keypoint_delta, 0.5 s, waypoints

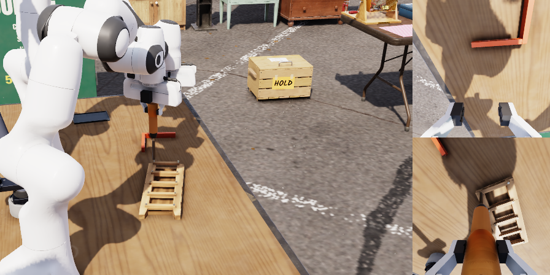R -162 711 1686, 0 100 1, 92 0 -39, 34. L -125 771 2000, 0 100 0, -100 0 -3, 40. Camera 940, 1 43 90, 100 -2 0

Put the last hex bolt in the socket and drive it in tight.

R499510499532501486469501513 L500500500
